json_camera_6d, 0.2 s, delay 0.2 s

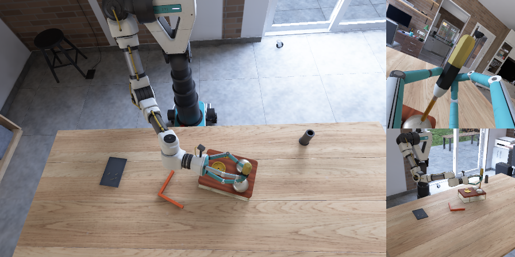R 189 170 830, 95 19 -24, -28 86 -42, 19, tips 0 -23 198, 4 11 195, -3 11 195. Base. Camera 1808, -9 -49 -86
{"arm": {"position": [0.189, 0.170, 0.830], "rotation": [-0.130, -0.471, -0.873, -0.279, 0.862, -0.424], "gripper": 0.019, "thumb": [0.000, -0.023, 0.198], "index": [0.004, 0.011, 0.195], "middle": [-0.003, 0.011, 0.195]}, "base": [0.000, 0.000, 0.000]}

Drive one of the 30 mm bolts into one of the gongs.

{"arm": {"position": [0.187, 0.167, 0.832], "rotation": [-0.137, -0.481, -0.866, -0.279, 0.858, -0.432], "gripper": 0.019, "thumb": [0.000, 0.009, 0.186], "index": [-0.016, -0.010, 0.182], "middle": [0.016, -0.010, 0.183]}, "base": [0.000, 0.000, 0.000]}
